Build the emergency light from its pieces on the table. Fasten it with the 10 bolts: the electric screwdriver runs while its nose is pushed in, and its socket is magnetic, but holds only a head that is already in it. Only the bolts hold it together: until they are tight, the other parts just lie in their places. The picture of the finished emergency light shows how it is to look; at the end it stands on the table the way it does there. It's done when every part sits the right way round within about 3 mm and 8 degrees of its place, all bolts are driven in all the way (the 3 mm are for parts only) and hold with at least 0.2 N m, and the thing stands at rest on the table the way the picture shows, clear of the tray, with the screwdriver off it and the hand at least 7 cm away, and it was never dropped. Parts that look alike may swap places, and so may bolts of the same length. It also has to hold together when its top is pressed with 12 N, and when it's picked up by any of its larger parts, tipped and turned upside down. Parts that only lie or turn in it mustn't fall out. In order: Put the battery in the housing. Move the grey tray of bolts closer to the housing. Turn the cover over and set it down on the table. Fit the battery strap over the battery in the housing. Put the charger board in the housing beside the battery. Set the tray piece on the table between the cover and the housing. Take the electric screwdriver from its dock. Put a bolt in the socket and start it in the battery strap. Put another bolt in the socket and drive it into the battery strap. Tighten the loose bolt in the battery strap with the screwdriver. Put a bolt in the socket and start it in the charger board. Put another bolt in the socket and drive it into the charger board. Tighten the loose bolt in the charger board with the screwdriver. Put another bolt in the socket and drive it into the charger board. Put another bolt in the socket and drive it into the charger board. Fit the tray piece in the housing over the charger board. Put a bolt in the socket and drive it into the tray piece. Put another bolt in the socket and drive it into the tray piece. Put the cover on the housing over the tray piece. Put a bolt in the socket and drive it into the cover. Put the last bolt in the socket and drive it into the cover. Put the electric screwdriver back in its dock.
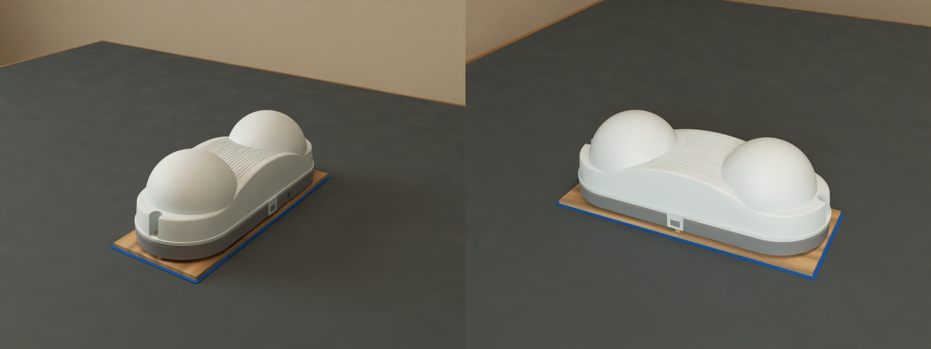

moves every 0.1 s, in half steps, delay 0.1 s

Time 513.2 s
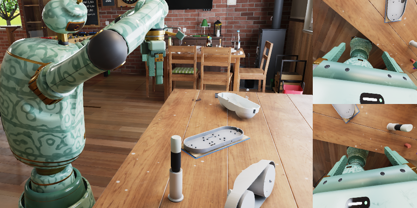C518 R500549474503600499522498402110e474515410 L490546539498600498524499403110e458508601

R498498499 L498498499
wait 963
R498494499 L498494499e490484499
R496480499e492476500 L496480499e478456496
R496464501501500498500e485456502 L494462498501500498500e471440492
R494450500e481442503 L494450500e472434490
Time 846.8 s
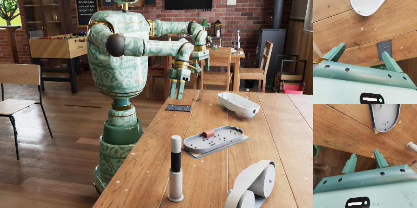C518 R520587532483595472551484415052e462526527 L571579651509599495432503427110e558519726

R500520479490472520500 L547460526500518494500
R500520479490470520500 L530472519499512496500
R500520479490470520500 L516484509
R502520480490472520500
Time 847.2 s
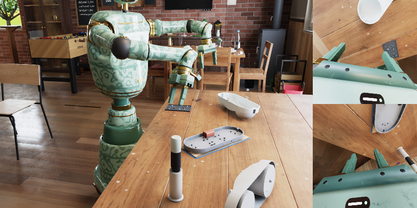C518 R520591528476589461570488430052e466529529 L578572655511599493425504434110e556517730

R502520480492472521500
R502520480490472520500
R501520482491472518500
R502518484491474518500
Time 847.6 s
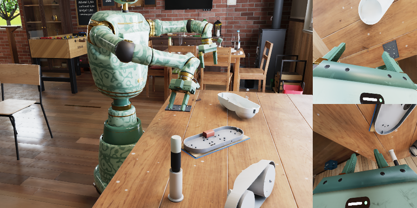C518 R520596523472582451585496447052e470533532 L579572655512599493425504434110e556517730

R502512486494482515500
R503508490495488509500
R501504496497492503500
hold
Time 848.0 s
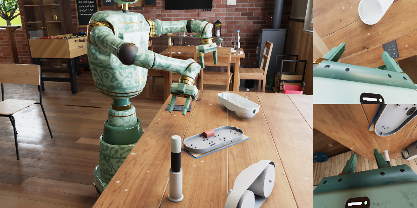C518 R521598521471578445590502455052e471535534 L579572655512599493425504434110e556517730

hold
hold
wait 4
B500500506
B500500516
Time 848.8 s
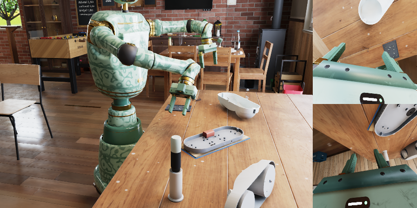C518 R522598522472578444590501457052e472535534 L579572656512599494426504433110e556517731

L499498502 B500500528
B500500539
B500500549
B501500558
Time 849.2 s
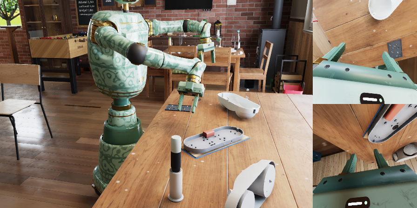C518 R534598530477578442594501465052e480535537 L578572668512599495432504427110e550517739

B501500565
B500500572
B500499576
B500499578
